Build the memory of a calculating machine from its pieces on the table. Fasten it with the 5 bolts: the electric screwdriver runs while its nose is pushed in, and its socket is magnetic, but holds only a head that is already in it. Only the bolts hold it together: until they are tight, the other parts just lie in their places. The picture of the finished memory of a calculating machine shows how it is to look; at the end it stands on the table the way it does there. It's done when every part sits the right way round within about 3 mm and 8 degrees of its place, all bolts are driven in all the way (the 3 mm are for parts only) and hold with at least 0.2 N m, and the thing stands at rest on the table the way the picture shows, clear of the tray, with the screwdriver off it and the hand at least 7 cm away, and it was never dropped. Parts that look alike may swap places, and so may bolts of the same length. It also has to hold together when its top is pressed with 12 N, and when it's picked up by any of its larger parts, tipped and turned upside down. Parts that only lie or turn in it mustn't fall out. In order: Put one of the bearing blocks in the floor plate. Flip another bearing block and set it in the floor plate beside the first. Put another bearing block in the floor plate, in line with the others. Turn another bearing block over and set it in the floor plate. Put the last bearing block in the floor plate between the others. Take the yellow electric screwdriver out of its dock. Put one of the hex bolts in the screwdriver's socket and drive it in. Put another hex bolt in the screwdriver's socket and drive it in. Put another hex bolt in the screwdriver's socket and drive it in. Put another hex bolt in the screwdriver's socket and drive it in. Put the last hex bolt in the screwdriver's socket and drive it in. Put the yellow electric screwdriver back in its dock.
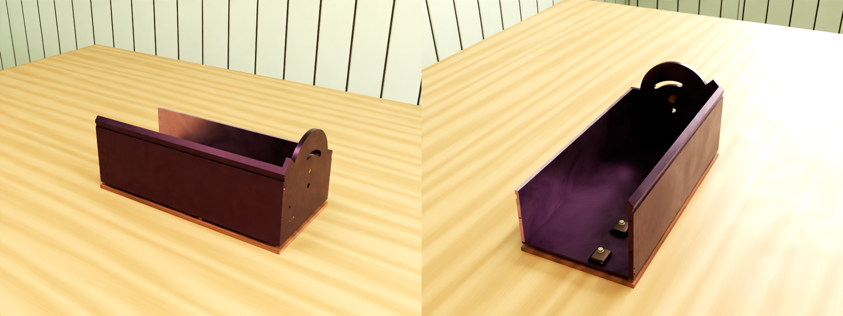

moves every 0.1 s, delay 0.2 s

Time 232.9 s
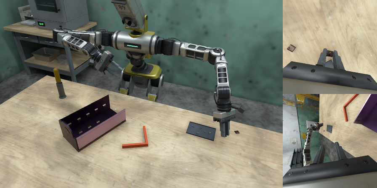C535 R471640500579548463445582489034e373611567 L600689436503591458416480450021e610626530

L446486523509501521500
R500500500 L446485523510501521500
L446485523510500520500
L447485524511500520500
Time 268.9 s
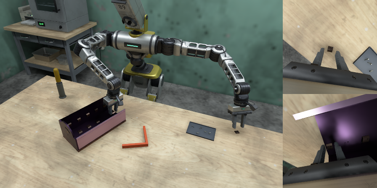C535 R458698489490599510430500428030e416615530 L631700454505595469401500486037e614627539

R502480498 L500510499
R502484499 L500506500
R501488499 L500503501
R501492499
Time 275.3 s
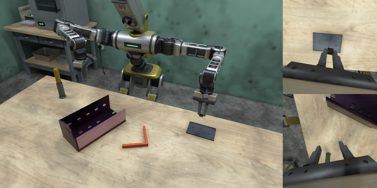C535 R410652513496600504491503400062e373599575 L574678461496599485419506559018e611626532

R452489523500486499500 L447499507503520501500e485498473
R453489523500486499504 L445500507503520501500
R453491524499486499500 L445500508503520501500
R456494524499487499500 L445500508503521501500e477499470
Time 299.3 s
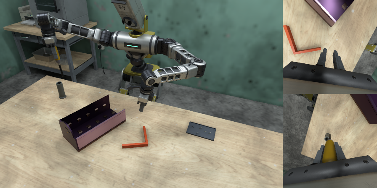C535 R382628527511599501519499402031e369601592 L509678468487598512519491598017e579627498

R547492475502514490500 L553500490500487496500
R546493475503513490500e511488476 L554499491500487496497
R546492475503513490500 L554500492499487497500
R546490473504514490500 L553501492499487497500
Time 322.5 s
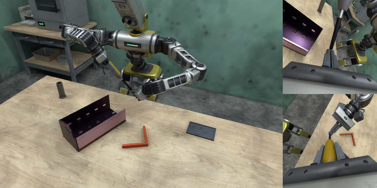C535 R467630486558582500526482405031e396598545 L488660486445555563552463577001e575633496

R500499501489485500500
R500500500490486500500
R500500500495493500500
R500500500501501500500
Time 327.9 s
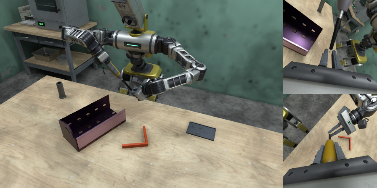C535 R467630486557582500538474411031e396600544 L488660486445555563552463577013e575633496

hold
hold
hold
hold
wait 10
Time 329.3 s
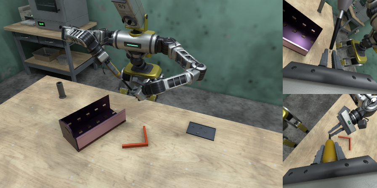C535 R467630486557582500538474411031e396600544 L488660486445555563552463577013e575633496

hold
hold
hold
hold
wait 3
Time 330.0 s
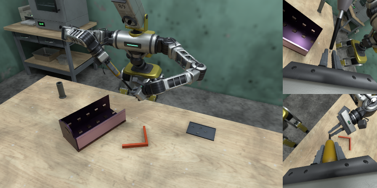C535 R467630486557582500538474411031e396600544 L488660486445555563552463577013e575633496

hold
hold
hold
hold
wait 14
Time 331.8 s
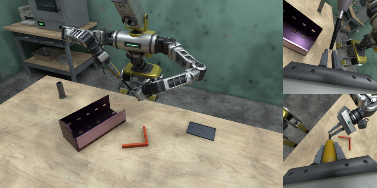C535 R467630486557582500538474411031e396600544 L488660486445555563552463577013e575633496

hold
hold
hold
hold
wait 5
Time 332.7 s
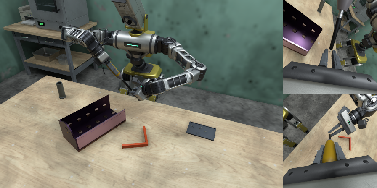C535 R467630486557582500538474411031e396600544 L488660486445555563552463577013e575633496

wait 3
R499497500 L501499499
R497495500 L503498498
R495495501501502501500 L507497495
R493496501502505503500 L512496492499500499500
R492499501505509506500 L519498489498499497500
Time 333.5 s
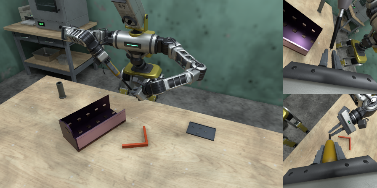C535 R466629486557582500538474411031e396599545 L489659486445555563552463577013e575633496

R490504501507513509500 L527501487497499496500
R490511502509518512500 L535506485495499494500
R491518503510523515500 L541510484494498491500
R492524504510527518500e514482503 L546514485493497489500
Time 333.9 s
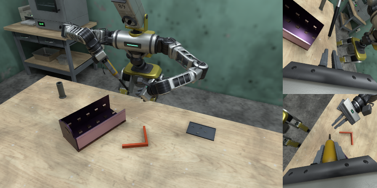C535 R462631486546589499522488403031e397595546 L500660479448561560549464580013e579631498

R492527504510530519500 L550517487492497488500e522493514
R492529504508530519500 L551518487491497488500
R492530503506528517500 L551517487490497488500
R494530503504524514500 L552518487490497487500
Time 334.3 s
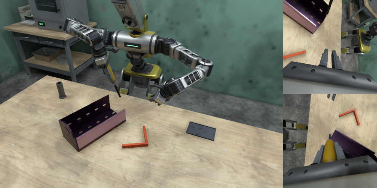C535 R459643488520598498481502402031e404589546 L521666473456575549539467586013e588629504

R496529503502519511500e515494494 L552518486490496487500
R497526502501513508500 L551518486490496488500
R498522502501508505500 L551518486490496488500
R499516501 L551519485490496488500
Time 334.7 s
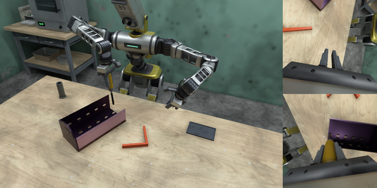C535 R457655489502600499453500412031e410586544 L543674467468588535529474592013e596628510

R500510501 L551518485489496488500
R500505500500500500500 L551517486489495488500
L551517485489495489500
R500499500 L549518485490496490500
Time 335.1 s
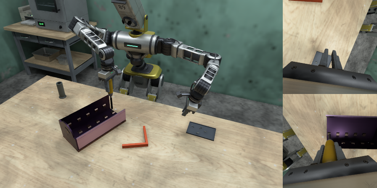C535 R456660489500600500451500413031e411588542 L562681461481596521520483596013e601628517

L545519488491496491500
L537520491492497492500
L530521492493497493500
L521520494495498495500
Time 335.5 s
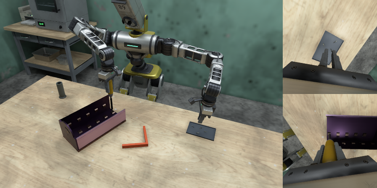C535 R456661489500600500451500413031e411588542 L582689455493600506513495599013e605629522

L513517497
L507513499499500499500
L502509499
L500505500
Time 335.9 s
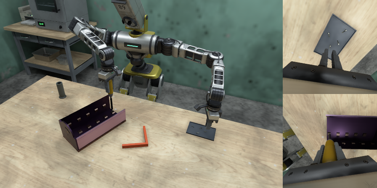C535 R456660489500600500451500413031e411588542 L590697453499600501510500599013e605630522

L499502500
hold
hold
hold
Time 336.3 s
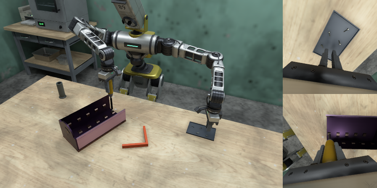C535 R456660489500600500451500413031e411588542 L590699453499600500510500599013e605630522

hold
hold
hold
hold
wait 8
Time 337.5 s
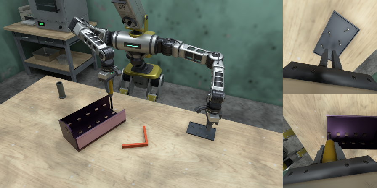C535 R456660489500600500451500413031e411588542 L590699453499600500510500599013e605630522

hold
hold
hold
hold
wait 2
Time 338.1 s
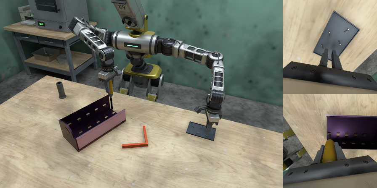C535 R456660489500600500451500413031e411588542 L590699453499600500510500599013e605630522

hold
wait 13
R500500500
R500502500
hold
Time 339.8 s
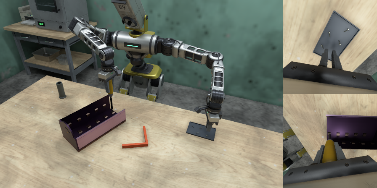C535 R456661489500600500451500413031e411588542 L590699453499600500510500599013e605630522

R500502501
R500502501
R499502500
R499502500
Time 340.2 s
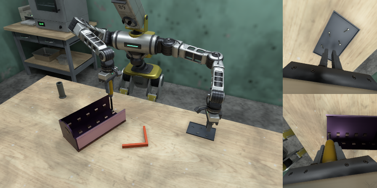C535 R456662490500600500451500413031e410589542 L590699453499600500510500599013e605630522

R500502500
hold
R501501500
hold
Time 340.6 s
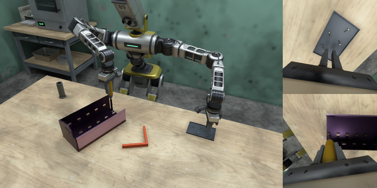C535 R456663489500600500451500413031e410589542 L590699453499600500510500599013e605630522

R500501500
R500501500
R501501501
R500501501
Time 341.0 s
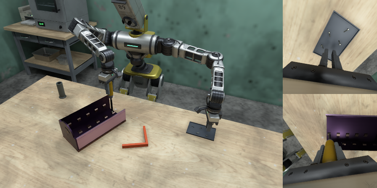C535 R456664489500600500451500413031e410589542 L590699453499600500510500599013e605630522

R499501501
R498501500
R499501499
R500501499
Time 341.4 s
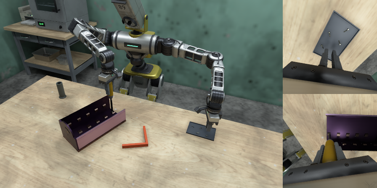C535 R456665490500600500451500413031e410590542 L590699453499600500510500599013e605630522

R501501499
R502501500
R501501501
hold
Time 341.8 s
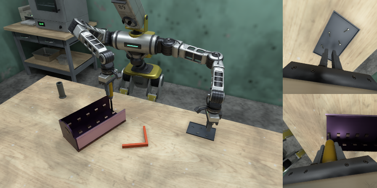C535 R456665489500600500451500413031e410590541 L590699453499600500510500599013e605630522

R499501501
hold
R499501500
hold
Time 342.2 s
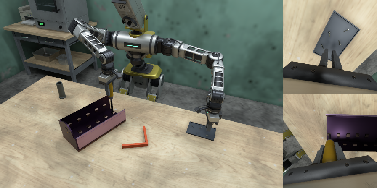C535 R456665490500600500451500413031e410590541 L590699453499600500510500599013e605630522

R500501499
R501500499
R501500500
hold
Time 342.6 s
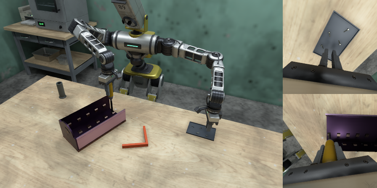C535 R456665489500600500451500413031e410590541 L590699453499600500510500599013e605630522

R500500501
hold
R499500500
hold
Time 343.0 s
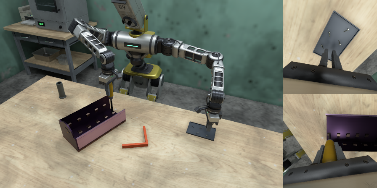C535 R456665490500600500451500413031e410590541 L590699453499600500510500599013e605630522

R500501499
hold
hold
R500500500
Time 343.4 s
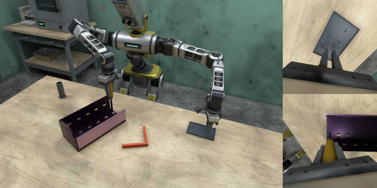C535 R456665489500600500451500413031e410590541 L590699453499600500510500599013e605630522

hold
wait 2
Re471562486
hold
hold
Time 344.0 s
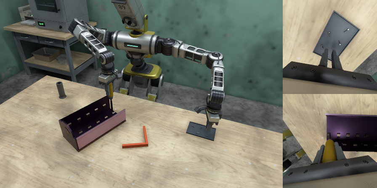C535 R457665490499600500452499412031e407596539 L590699453499600500510500599013e605630522

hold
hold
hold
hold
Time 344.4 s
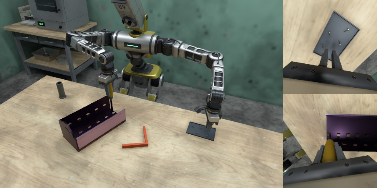C535 R456665489500600500451500413031e403606538 L590699453499600500510500599013e605630522

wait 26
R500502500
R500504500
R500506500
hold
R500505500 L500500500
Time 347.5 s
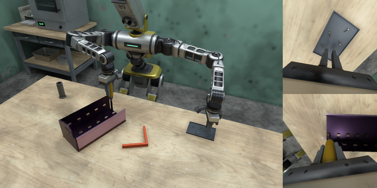C535 R456666490500600500451500413031e403606538 L590699453499600500510500599013e605630522

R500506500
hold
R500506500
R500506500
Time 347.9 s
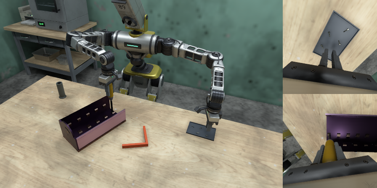C535 R456666490500600500451500413031e403606538 L590699453499600500510500599013e605630522

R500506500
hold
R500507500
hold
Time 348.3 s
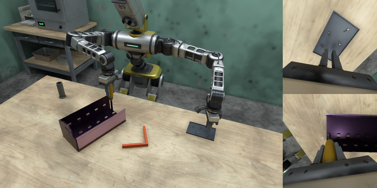C535 R456667490500600500451500413031e403606538 L590699453499600500510500599013e605630522

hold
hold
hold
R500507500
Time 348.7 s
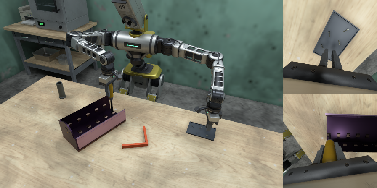C535 R456667490500600500451500413031e403606538 L590699453499600500510500599013e605630522

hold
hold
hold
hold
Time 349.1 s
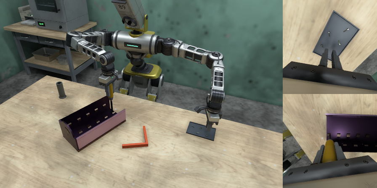C535 R456667490500600500451500413031e403606538 L590699453499600500510500599013e605630522

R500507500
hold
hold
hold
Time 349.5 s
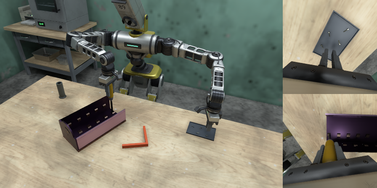C535 R456667490500600500451500413031e403606538 L590699453499600500510500599013e605630522

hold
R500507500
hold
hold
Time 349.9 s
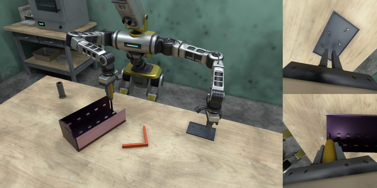C535 R456667490500600500451500413031e403607538 L590699453499600500510500599013e605630522

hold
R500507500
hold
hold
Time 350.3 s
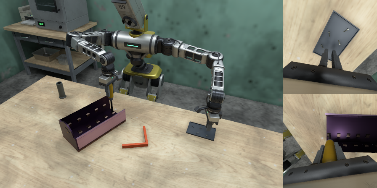C535 R456667490500600500451500413031e403607538 L590699453499600500510500599013e605630522

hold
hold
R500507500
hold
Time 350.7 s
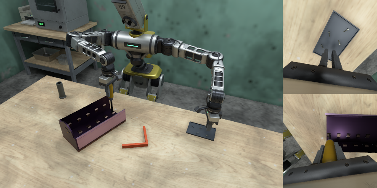C535 R456667490500600500451500413031e403607538 L590699453499600500510500599013e605630522

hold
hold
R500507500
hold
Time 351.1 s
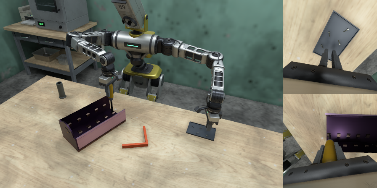C535 R456668490500600500451500413031e403607537 L590699453499600500510500599013e605630522

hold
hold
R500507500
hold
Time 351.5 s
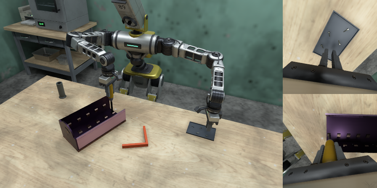C535 R456668490500600500451500413031e403607537 L590699453499600500510500599013e605630522

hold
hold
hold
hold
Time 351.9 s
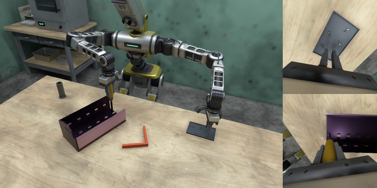C535 R456668490500600500451500413031e403607537 L590699453499600500510500599013e605630522

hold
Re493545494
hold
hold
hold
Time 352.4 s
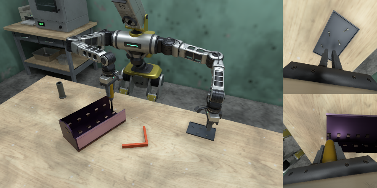C535 R456668490499600500451499413031e402617536 L590698453499600500510500599013e605629522

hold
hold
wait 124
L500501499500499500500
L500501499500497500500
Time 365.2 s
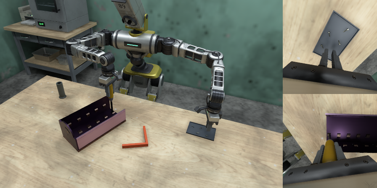C535 R456668490500600500451500413031e401617536 L590699453499600500510500599013e605629522

L500501498500494500500
L500501496500490500500
L500501494500486499500
L500501493500483499500
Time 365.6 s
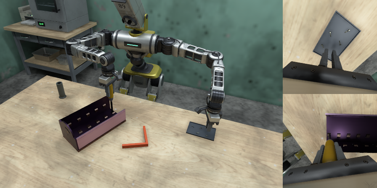C535 R456668490500600500451500413031e401617536 L590699452499600500502500600013e605629521

L500500493500482500500
L500501493500481500500
L499501493500481500500
L500501493500483500500
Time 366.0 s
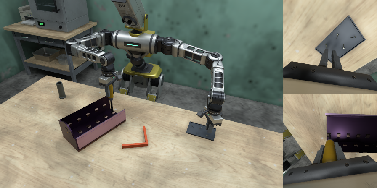C535 R456668490500600500451500413031e401617536 L590699449500600500472500596013e603630519

L500501494500486500500
L500501495500490499500
L500501497500494499500
L500500499500497500500
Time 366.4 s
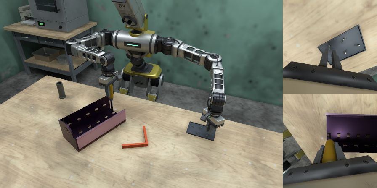C535 R456668490500600500451500413031e401617536 L590699447500600500456500590013e601631517

hold
hold
L500501499
hold
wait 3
